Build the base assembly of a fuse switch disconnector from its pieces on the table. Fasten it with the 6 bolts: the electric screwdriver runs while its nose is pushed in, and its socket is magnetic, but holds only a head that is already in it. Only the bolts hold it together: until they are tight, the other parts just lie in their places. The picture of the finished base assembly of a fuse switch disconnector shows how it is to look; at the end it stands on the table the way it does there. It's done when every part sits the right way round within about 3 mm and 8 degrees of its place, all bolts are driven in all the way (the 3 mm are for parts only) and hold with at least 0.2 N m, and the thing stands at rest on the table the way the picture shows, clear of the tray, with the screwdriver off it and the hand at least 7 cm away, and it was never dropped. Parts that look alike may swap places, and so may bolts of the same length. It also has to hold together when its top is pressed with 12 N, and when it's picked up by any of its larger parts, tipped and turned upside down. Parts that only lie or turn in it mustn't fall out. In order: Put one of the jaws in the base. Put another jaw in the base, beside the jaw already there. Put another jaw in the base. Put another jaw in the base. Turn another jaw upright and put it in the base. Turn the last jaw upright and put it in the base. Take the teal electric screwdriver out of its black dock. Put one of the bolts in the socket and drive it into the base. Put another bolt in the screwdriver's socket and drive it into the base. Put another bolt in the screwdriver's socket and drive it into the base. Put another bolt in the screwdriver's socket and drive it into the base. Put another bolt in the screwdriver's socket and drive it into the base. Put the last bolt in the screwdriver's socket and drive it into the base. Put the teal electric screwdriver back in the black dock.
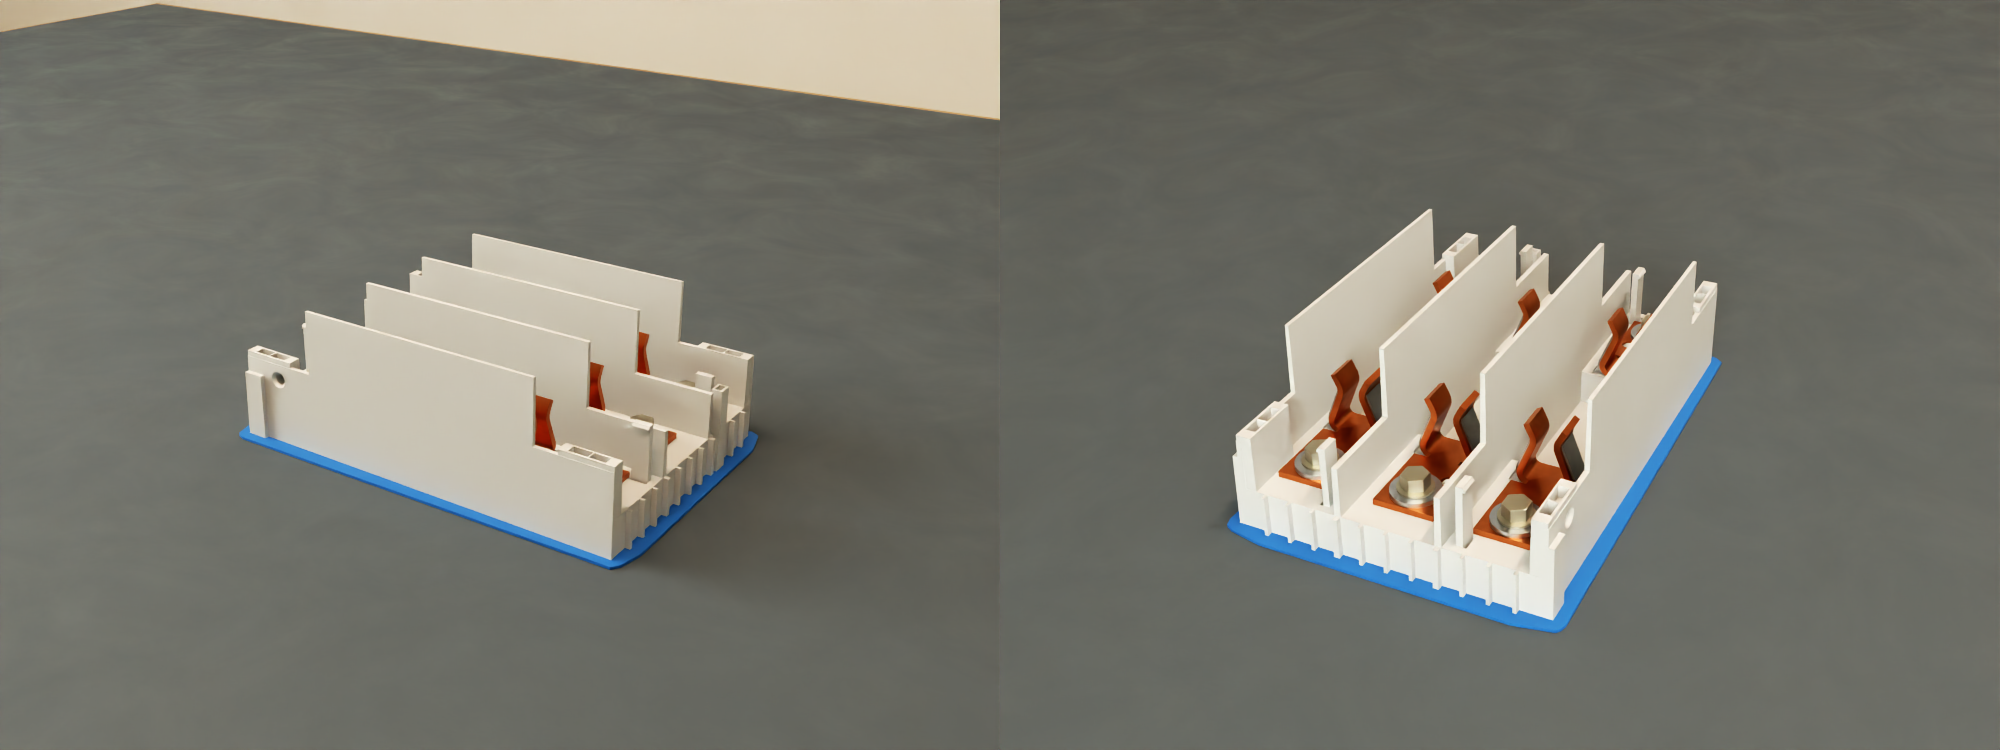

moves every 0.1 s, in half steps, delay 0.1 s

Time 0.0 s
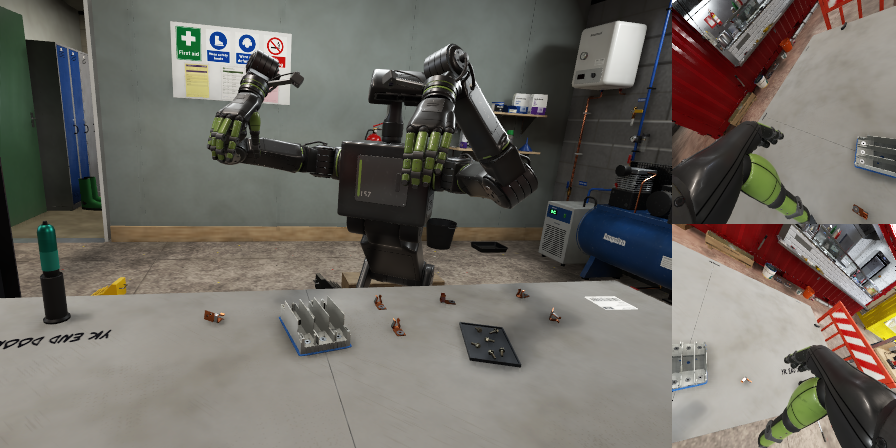C514 R448517471501600501465501406096t515488623i521606624m504606625r487607622l472604602e422518541 L535517424499600501537499593096t515512623i521394624m504394625r487393622l472396602e595523464

R502498502 L502498502
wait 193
R502490502 L502490502
R502478502e500480500 L502478502e498480500
R502464502 L502464502e500466500
R502452502e500454500 L502452502e502454500
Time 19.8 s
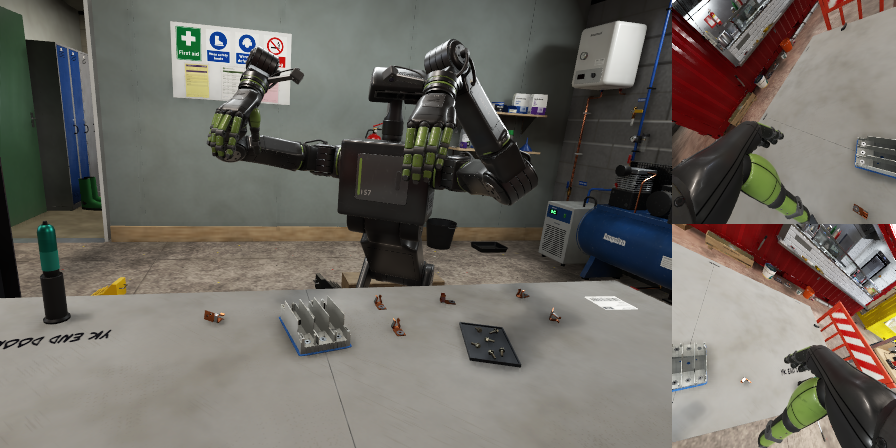C514 R448513471501600501465501406096t515488623i521606624m504606625r487607622l472604602e422514541 L535513424499600501537499593096t515512623i521394624m504394625r487393622l472396602e594519464

R502444502e500446500 L502444502e500446500
R502436502e500438500 L502436502e500438500
R502434502e498436498 L500434502e500436498
R502434502e498438498 L502436502e500438498
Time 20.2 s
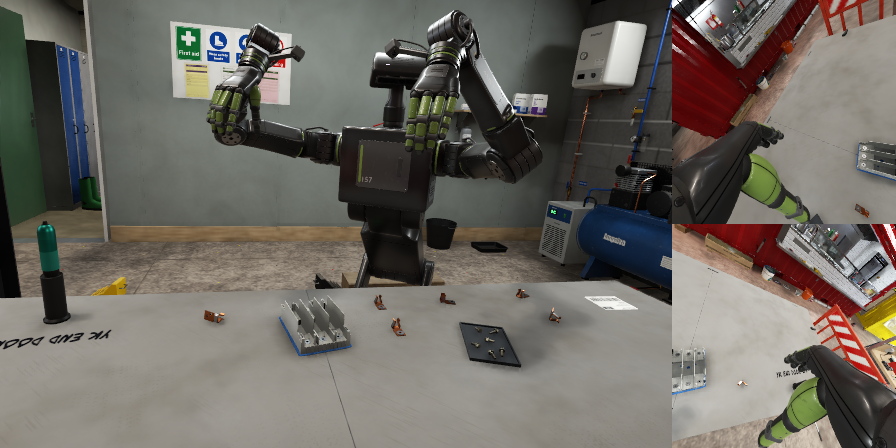C514 R448502471501600501465501406096t515488623i521606624m504606625r487607622l472604602e422504541 L535501424499600501537499593096t515512623i521394624m504394625r487393622l472396602e594509464

R502442502e496444496 L502440502e500444496
R502450502e494452495 L502450502e500452496
R500462502e494462495 L500462502
R500476502 L500476502
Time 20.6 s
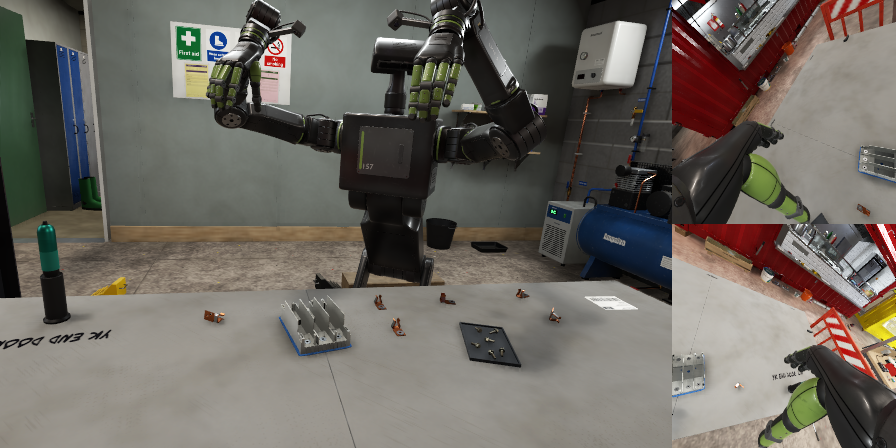C514 R448490471501600501465501406096t515488623i521606624m504606625r487607622l472604602e423492542 L535490424499600501537499593096t515512623i521394624m504394625r487393622l472396602e594497465

R502490502 L502490502
hold
hold
hold
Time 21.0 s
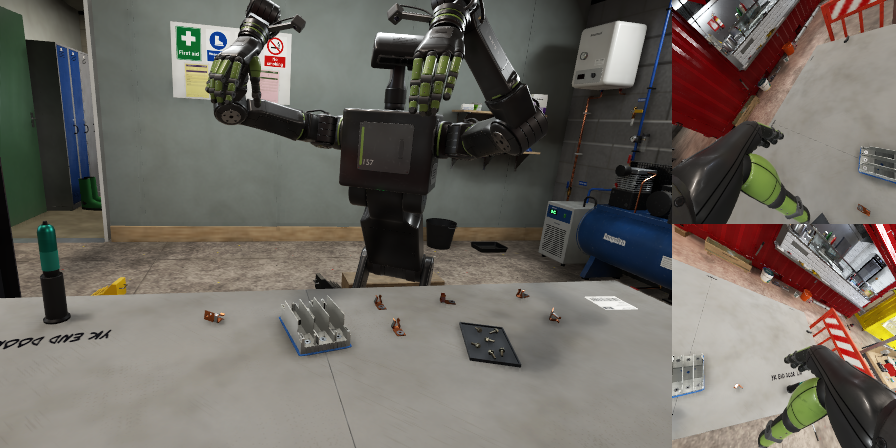C514 R448489471501600501465501406096t515488623i521606624m504606625r487607622l472604602e423489541 L535488423499600501537499593096t515512623i521394624m504394625r487393622l472396602e595494465

R502496502
hold
B500499501
B502494507
B505485518
B508475531
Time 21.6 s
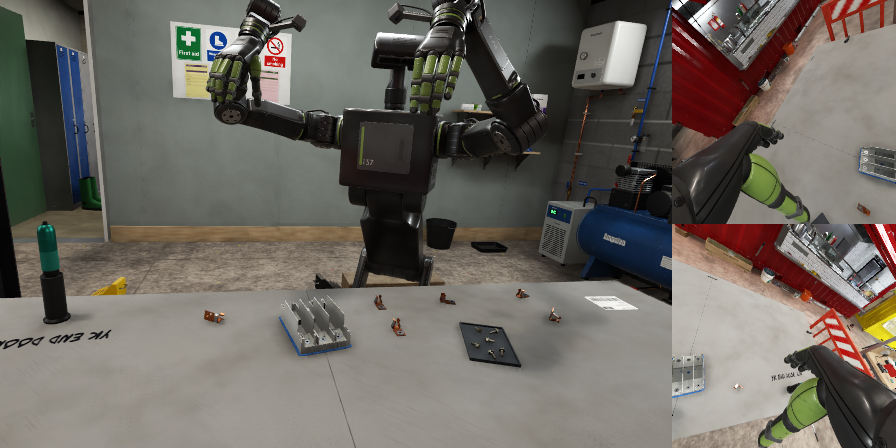C514 R448488470500600501466501406096t515488623i521606624m504606625r487607622l472604602e420489539 L536488424499600501536500593096t515512623i521394624m504394625r487393622l472396602e594494466

B511465544
B515456554
B518449562
B520445568
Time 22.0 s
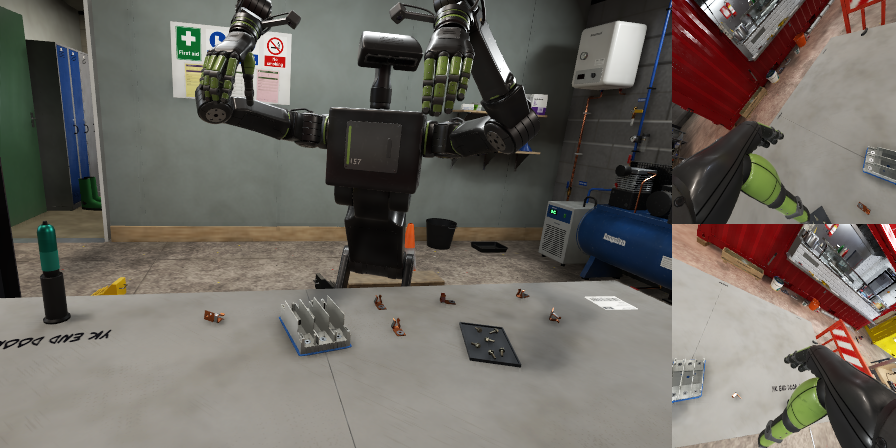C514 R446488460500600501477501403096t515488623i521606624m504606625r487607622l472604602e412490526 L539488424499600501525500597096t515512623i521394624m504394625r487393622l472396602e592494473

B521443572
B521441573
B520443571
B519447567
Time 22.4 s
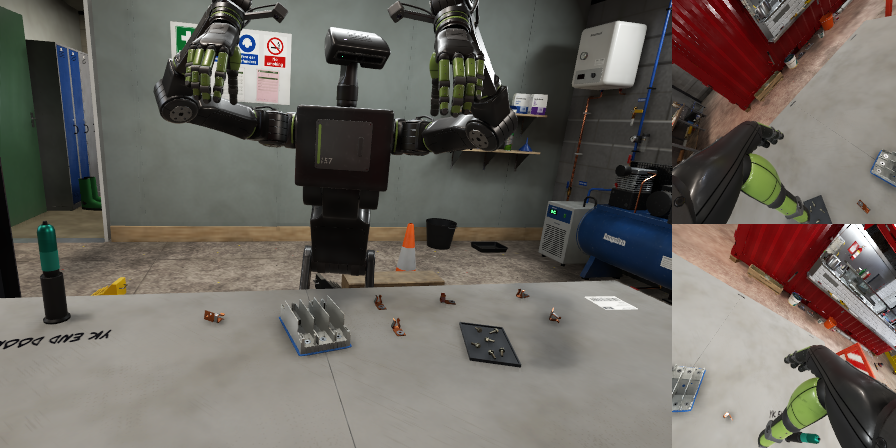C514 R446488440500600501498501400096t515488623i521606624m504606625r487607622l472604602e398489498 L544488426499600501503499600096t515512623i521394624m504394625r487393622l472396602e586494485

B518452561
B515458552
B511466541
B507476529
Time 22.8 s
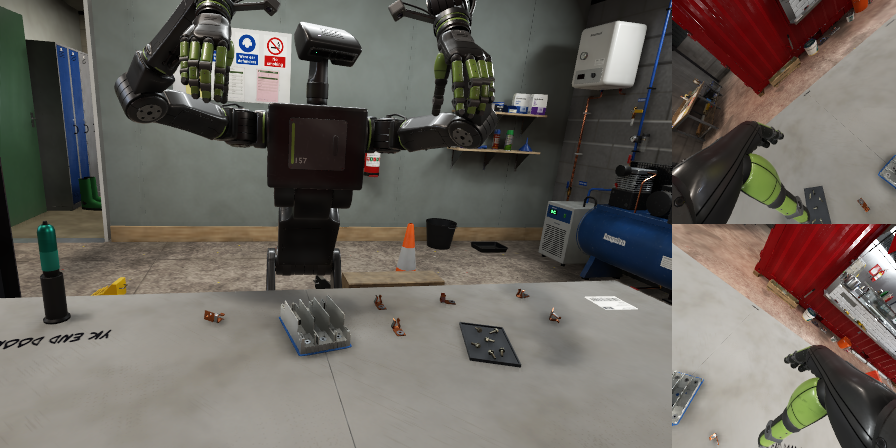C514 R449489424500600501517501401096t515488623i521606624m504606625r487607622l472604602e392489473 L548488428499600500485499599096t515512623i521394624m504394625r487393622l472396602e579494494

B504487516
hold
hold
hold
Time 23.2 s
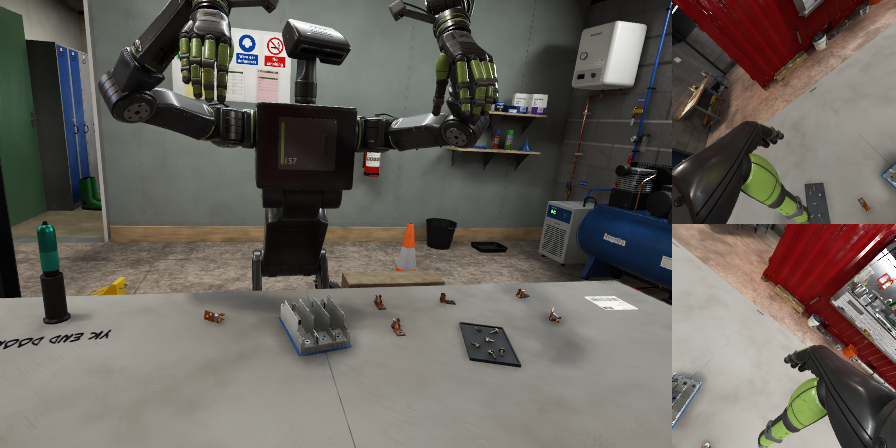C514 R450488420500600501523501403096t515488623i521606624m504606625r487607622l472604602e391489464 L549488429499600500479500598096t515512623i521394624m504394625r487393622l472396602e577494497

hold
hold
hold
hold
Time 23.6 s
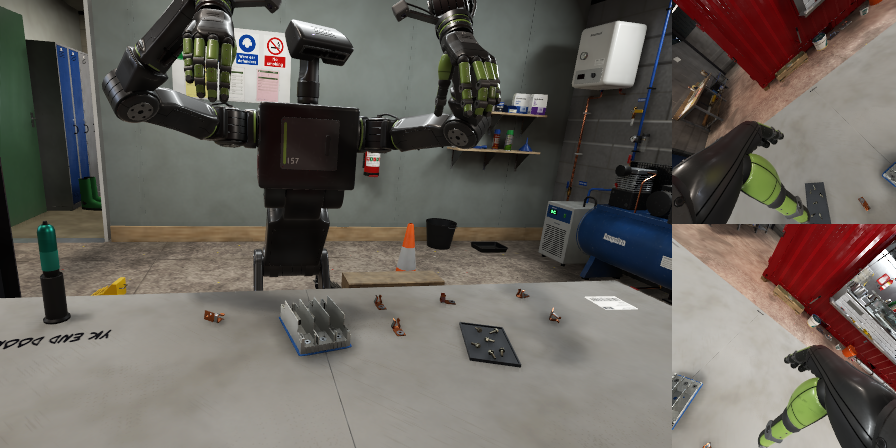C514 R451488420500600501523501403096t515488623i521606624m504606625r487607622l472604602e391489465 L550488429499600500479499598096t515512623i521394624m504394625r487393622l472396602e576494496

hold
hold
hold
hold
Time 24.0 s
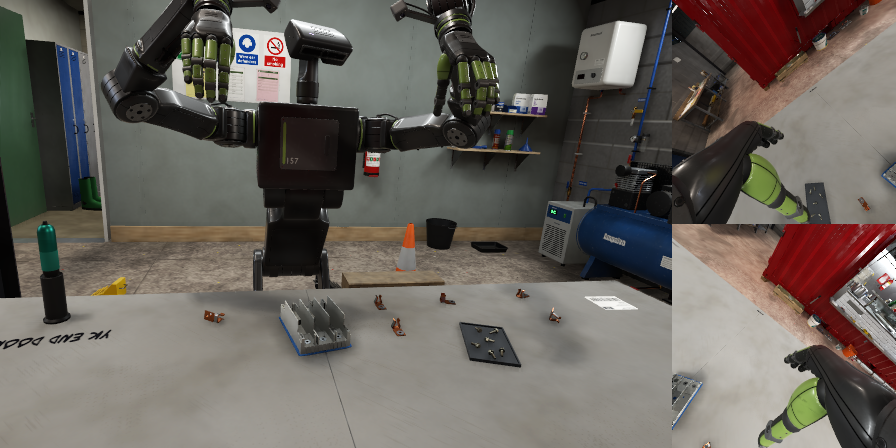C514 R451488420500600501522501403096t515488623i521606624m504606625r487607622l472604602e391489465 L550488429499600500479499598096t515512623i521394624m504394625r487393622l472396602e576494496

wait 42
Lm500502500
Li498500500m500519499r500511501l500502501
Li496500500m500544485r500542494l502524507
Li495500500m502555462r502564467l506554496
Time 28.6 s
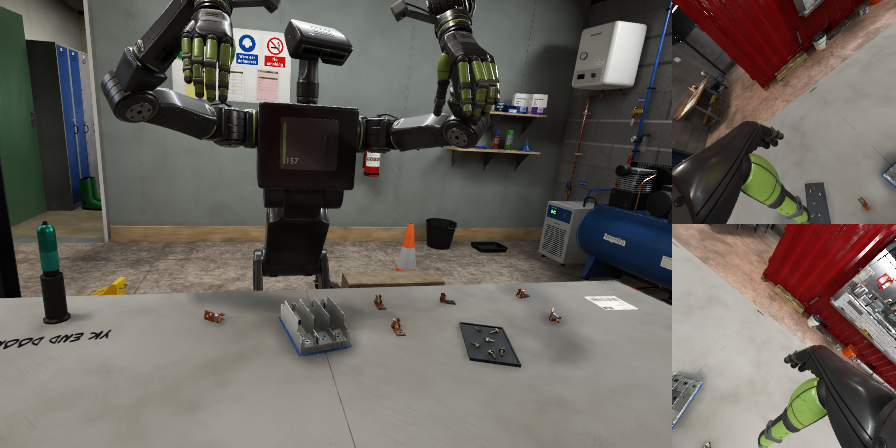C514 R451488420500600501523501403096t515488623i521606624m504606625r487607622l472604602e391489465 L550488429499600500479499598092t515512623i519394624m504416623r487409622l472402605e576494496

Lm502541456r503551448l507561468
Li498500500m502518469r502524456l505539455
Lr501504479l501511465
Lm500501493l500499483
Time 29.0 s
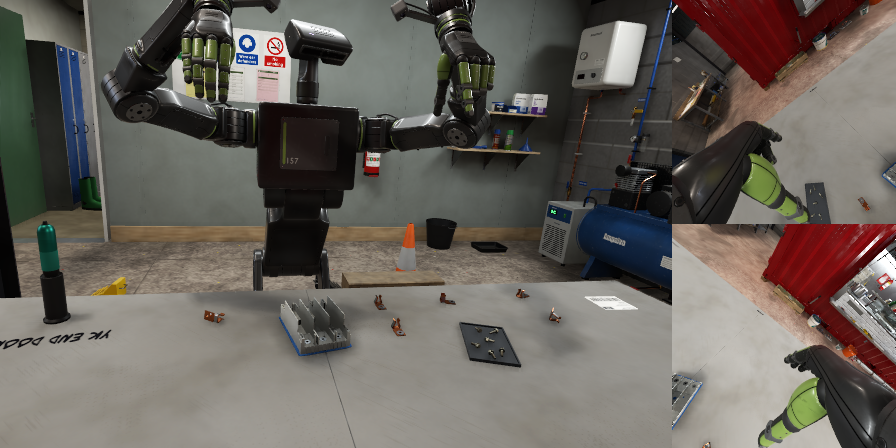C514 R451488420500600501523501403096t515488623i521606624m504606625r487607622l472604602e391489465 L550488429499600500479499598072t515512623i516396624m506456580r490460572l479462570e576494496

Lr500500498
Lr500499496l501500497
Lt500497501i500503501r500499496
L500508504t500488501i500511501e508502505
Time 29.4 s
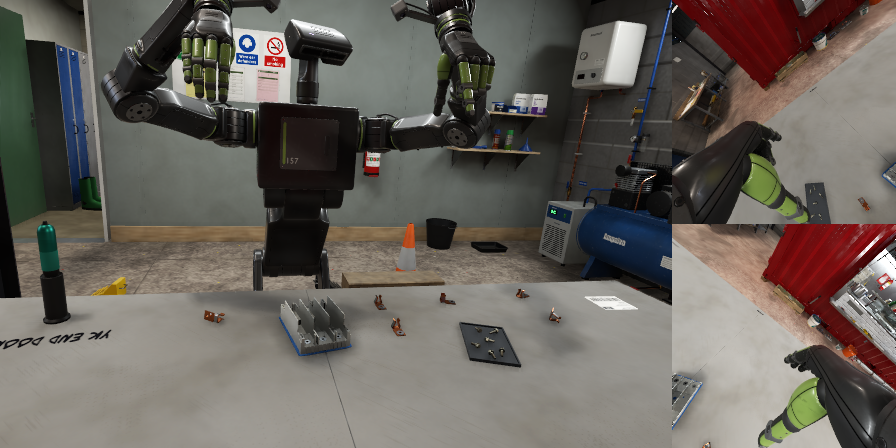C514 R451488420500600501523501403096t515488623i521606624m504606625r487607622l472604602e391489465 L550488429499600500479499598072t515512623i516395624m506456575r490460568l479461560e576494496

L497522508i500511501e517506512
L497544510t500487500i500513500e528514521
L495566512t500489500i500513500e536522527
L493584515500498500500t500487500i500513500e539530530
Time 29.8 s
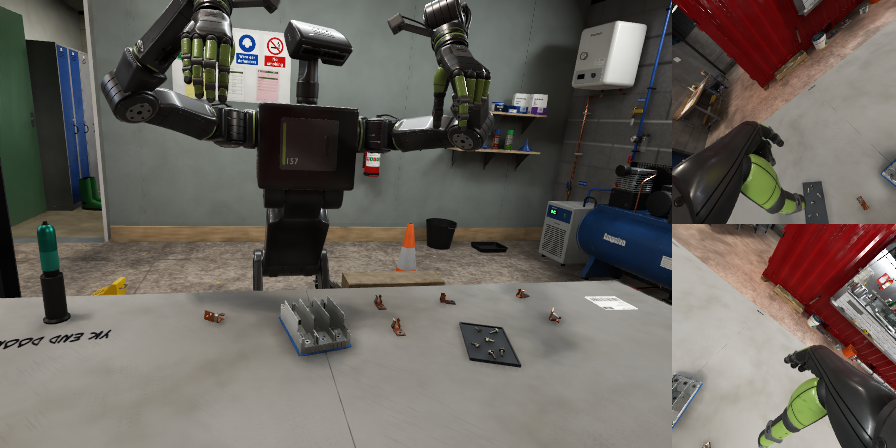C514 R451489420500600501523501403096t515488623i521606624m504606625r487607622l472604602e391490465 L549495430499600500479500598050t515498624i516409625m506456575r490460566l479461560e580495499

L490594517t500486500i500513500
L488598519t500488500i500512500
L488602521t500490500i500512500
L488596521500498502500t500491500i500511500e520552524
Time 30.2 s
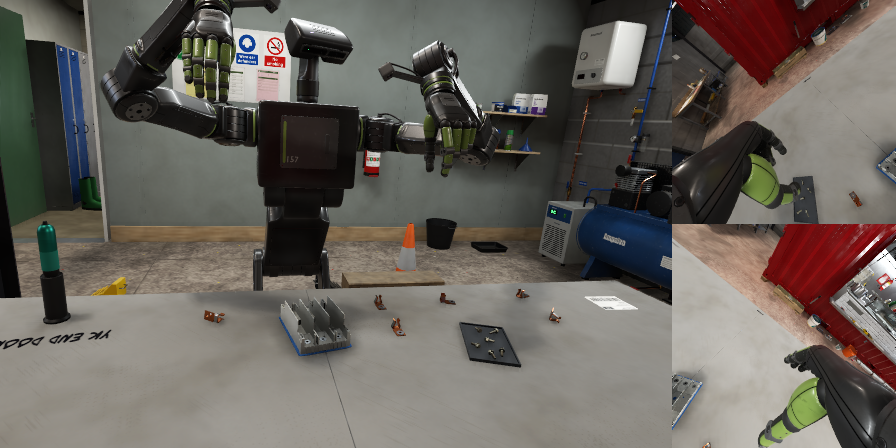C514 R451488420500600501522501403096t515488623i521606624m504606625r487607622l472604602e390489465 L546519434499600500478500598024t515481624i516428625m506457575r490460566l479461560e588508506

L490598519t500491500i500504500
L488598521t500497500i499504500
L486596519500498500500t500497500
L488600519t500494498i500507498m500500499r500500499l500500499
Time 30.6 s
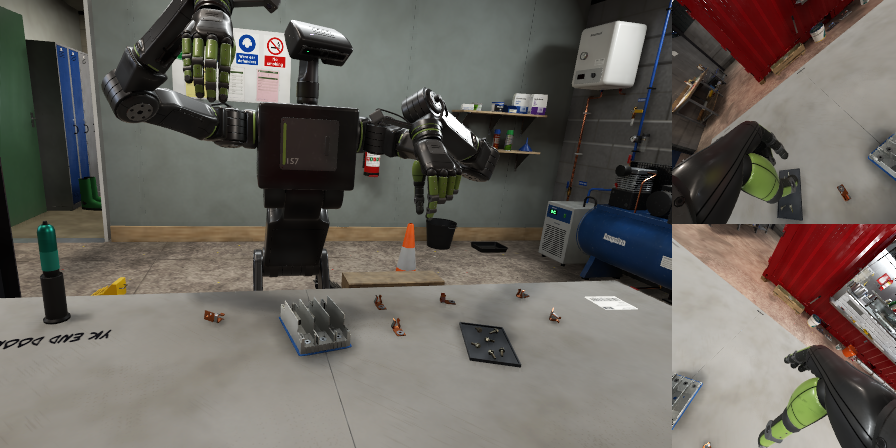C514 R451488420500600501523501403096t515488623i521606624m504606625r487607622l472604602e391489465 L544538437499600500477500597015t515474624i515433625m506457575r490460566l479461560e591516510

L488598519t502481495i503519494m500500497r500500497l500500498
L490596519t503473490i505526489m500500497l500500497
L492596521500498500500t502481493i503518493m500500497r500500497l501500497
L490596521t498512504i496486505m500500502r500500502l500500502
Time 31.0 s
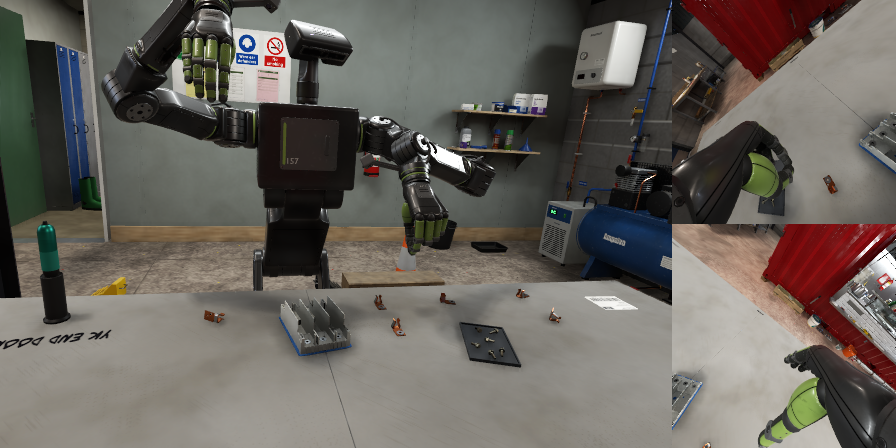C514 R451488420500600501523501403096t515488623i521606624m504606625r487607622l472604602e391489465 L542563442499600501476499597000t517458620i522450621m506457571r490460563l479461557e592530517

L488596519i494485505r500500502l500500502
L490592517
L493582513i499495501r500500501l500500501
L493560511498498500500
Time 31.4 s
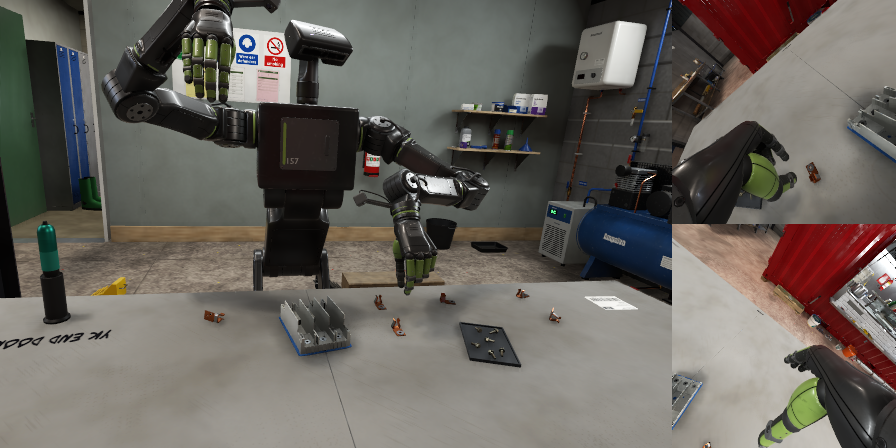C514 R451488420500600501523501403096t515488623i521606624m504606625r487607622l472604602e391489465 L540581445499600501476499597010t515471624i516436626m506457574r490460565l479461559e591537520

L493540509
L497520506
hold
hold
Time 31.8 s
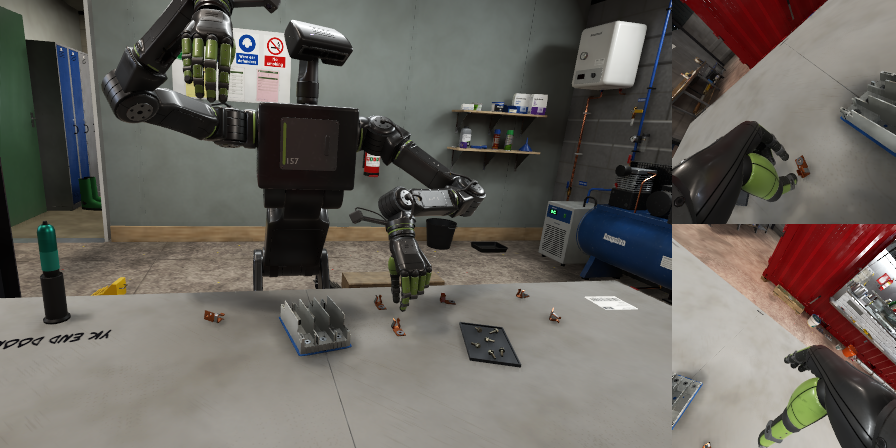C514 R451488420500600501523501403096t515488623i521606624m504606625r487607622l472604602e391489465 L539589446499600500475500597011t515472625i516435626m506457574r490460566l478461560e590542523

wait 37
L500500502
L500506502
L498516504
L498528504502500500500
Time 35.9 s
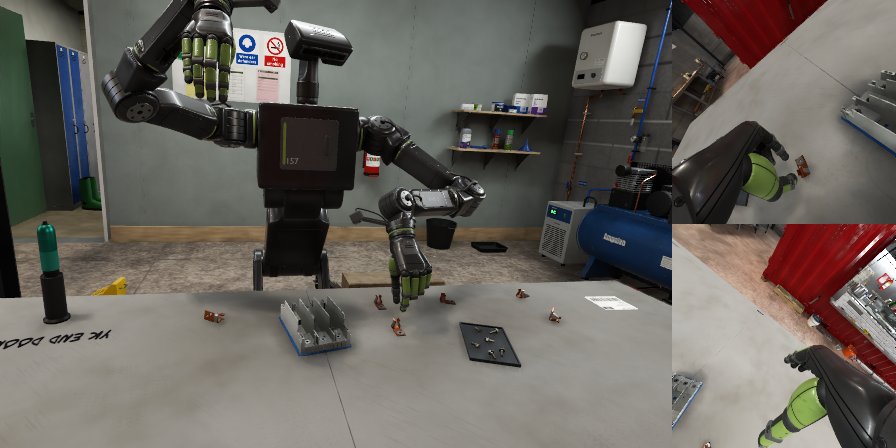C514 R451488420500600501523501403096t515488623i521606624m504606625r487607622l472604602e391489465 L539589446499600500475500597011t515472625i516435626m506457574r490460566l478461560e590542523

L498536504
L498534502
L498526502e496506500
L500518500
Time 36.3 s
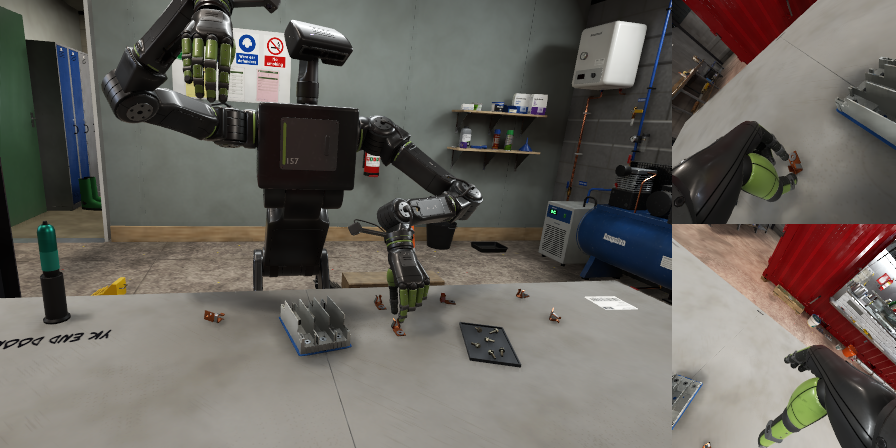C514 R451488420500600501523501403096t515488623i521606624m504606625r487607622l472604602e391489465 L539597446499600501475499597011t515472625i516435626m506457574r490460566l478461560e588545524

L500510500
hold
hold
Lt500494500i500506500
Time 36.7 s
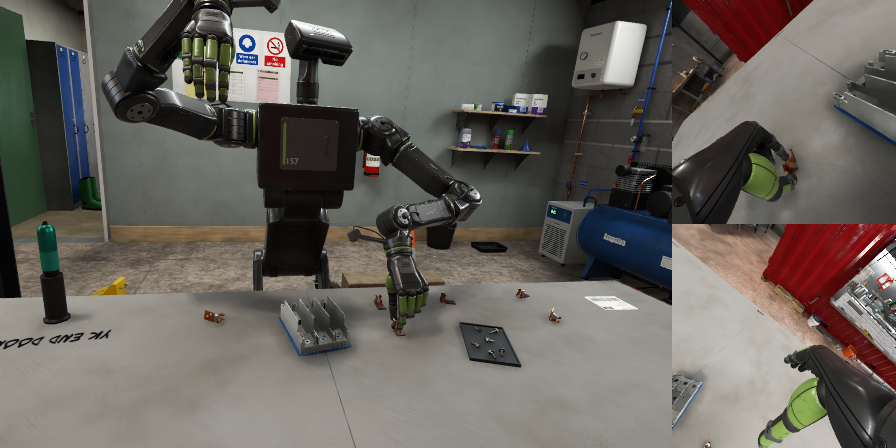C514 R451488420500600501523501403096t515488623i521606624m504606625r487607622l472604602e391489465 L538600446499600501475499597011t515472625i516435626m506457574r490460566l478461560e588546523

hold
Lt500494500i500506500
Lt500494500i500506500
Lt500495500i501506500
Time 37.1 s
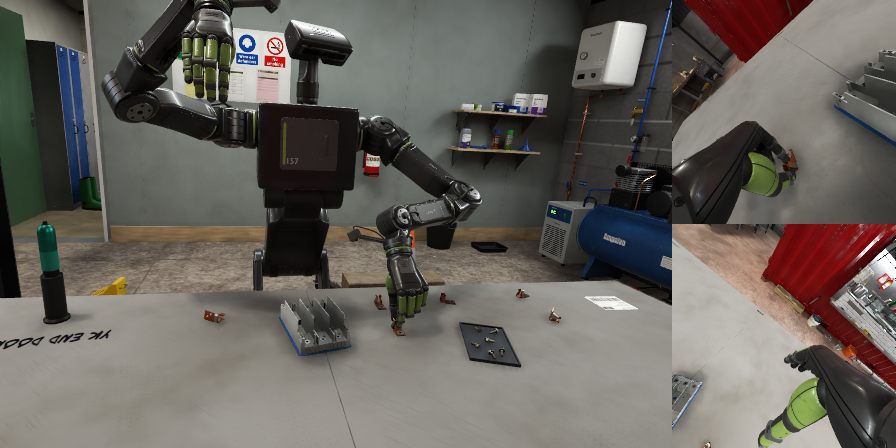C514 R451488420500600501523501403096t515488623i521606624m504606625r487607622l472604602e391489465 L538599446499600501475499597001t515465625i516442626m506457574r490460566l478461560e588546523

Lt500494500i501507500
Lt501496498i501505498
Lt501492497i501508497m500500497r500500497l501500498
hold
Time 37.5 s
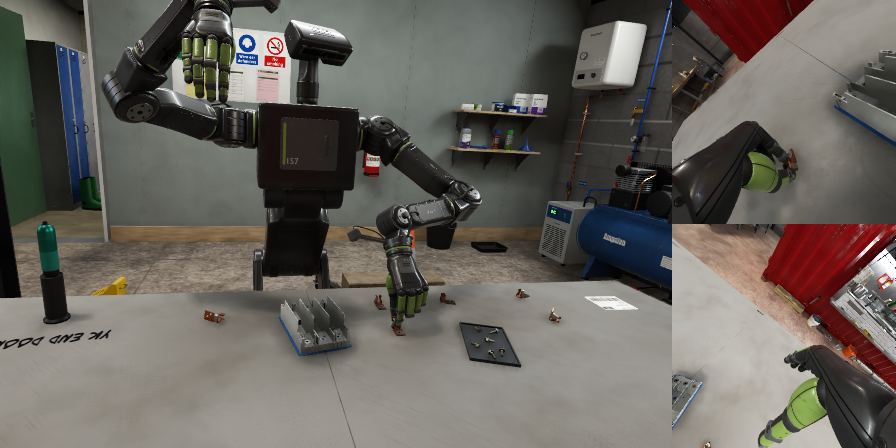C514 R451488420500600501523501403096t515488623i521606624m504606625r487607622l472604602e391489465 L538599446499600501475499597000t515464625i516444626m506457574r490460566l479461560e588546523

Lm500500497r500500497l501500497
Lt501493498m500500497r500500497l500500497
Lm500500497r500500497
Lm500500497r500500497l500500498
